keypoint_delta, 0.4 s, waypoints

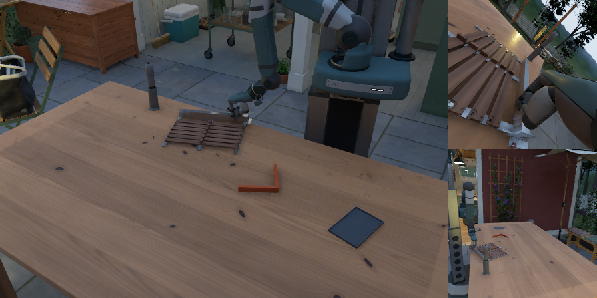R 35 850 1510, -14 99 6, -89 -15 42, 0, tips 21 44 80, 17 49 125, 6 44 74. Base. Camera 880, -1 55 83, 100 1 0

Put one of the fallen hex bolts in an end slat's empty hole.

R499494503499500499499500500t500500500i499502501m500500500 B500500500
